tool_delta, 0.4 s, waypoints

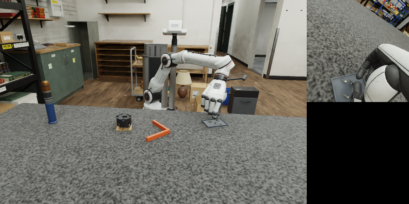R 329 450 929, -1 100 -1, -52 -2 -85, 0, tips 24 52 155, 26 82 157, 9 62 105, -14 57 94, -30 56 85. Base. Camera 487, 0 36 93, 100 -1 0

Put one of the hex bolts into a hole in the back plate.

R507498509498500511500t500500500i500500500m500500500r500500500l500500499 B500500500
